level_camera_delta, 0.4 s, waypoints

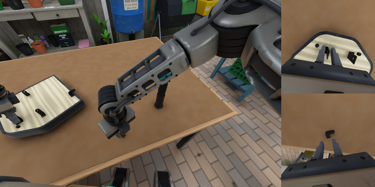R -75 430 163, 0 100 0, 74 0 67, 28. L -525 416 211, -15 97 -19, -78 0 63, 20. Base. Head 4 50. Camera 488, 0 77 64, 100 0 0

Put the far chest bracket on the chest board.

R500531502 L506459507500500500500 B500500500 E499500
